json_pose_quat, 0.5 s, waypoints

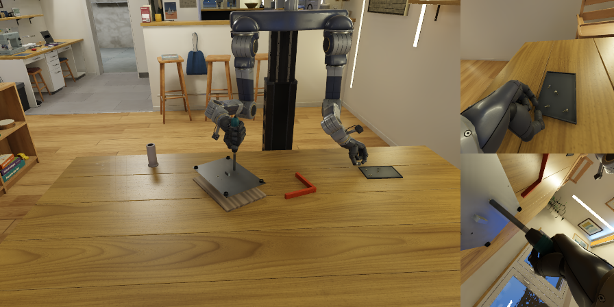R 541 -295 204, 97 -23 -11, 20 96 -19, 0, tips 35 64 103, 20 38 68, 6 36 68, -9 32 64, -22 30 62. L 396 268 20, 36 21 -91, 57 -82 3, 2, tips 17 -34 107, 18 -59 108, 6 -43 74, -10 -41 66, -21 -39 59. Base. Camera 1568 -334 677, -90 3 -44, 4 100 -2
{"right": {"position": [0.541, -0.295, 0.204], "rotation": [0.653, 0.014, 0.744, -0.141], "gripper": 0.000, "thumb": [0.035, 0.064, 0.103], "index": [0.020, 0.038, 0.068], "middle": [0.006, 0.036, 0.068], "ring": [-0.009, 0.032, 0.064], "little": [-0.022, 0.030, 0.062]}, "left": {"position": [0.396, 0.268, 0.020], "rotation": [0.049, -0.932, -0.293, -0.207], "gripper": 0.002, "thumb": [0.017, -0.034, 0.107], "index": [0.018, -0.059, 0.108], "middle": [0.006, -0.043, 0.074], "ring": [-0.010, -0.041, 0.066], "little": [-0.021, -0.039, 0.059]}, "base": [0.000, 0.000, 0.000]}

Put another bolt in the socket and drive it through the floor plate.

{"right": {"position": [0.540, -0.294, 0.199], "rotation": [0.651, 0.014, 0.746, -0.139], "thumb": [0.034, 0.065, 0.102], "index": [0.021, 0.045, 0.058], "middle": [0.005, 0.043, 0.058], "ring": [-0.009, 0.042, 0.050], "little": [-0.022, 0.040, 0.048]}, "left": {"thumb": [0.017, -0.035, 0.107], "index": [0.018, -0.060, 0.108], "middle": [0.006, -0.043, 0.073]}, "base": [0.000, 0.001, 0.000]}
